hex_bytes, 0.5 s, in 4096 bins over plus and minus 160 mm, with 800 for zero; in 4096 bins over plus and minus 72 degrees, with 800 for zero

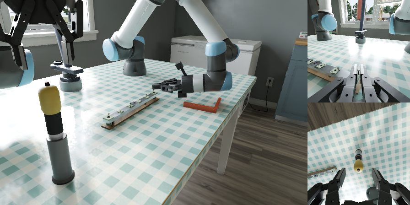R -176 66 345, 0 100 1, -75 0 -67, 63. L 28 282 848, -97 17 20, 20 -2 98, 6. Camera 342, 1 39 92, 100 -3 0

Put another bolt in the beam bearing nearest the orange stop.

80080180080080080044A7B77FE80C800800800FF7
